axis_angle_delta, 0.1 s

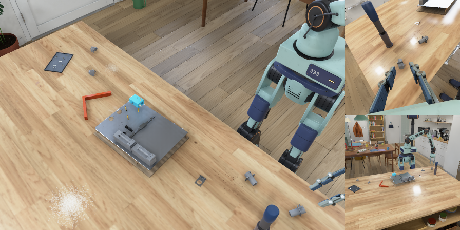R 418 320 859, 58 -38 -72, -56 -83 0, 47. Base. Camera 1072 309 1765, -45 -47 -75, -72 69 0

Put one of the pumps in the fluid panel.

position: -0.7 1.2 -0.7; rotation: 0.07 0.31 0.95 2.8; gripper: 4.7
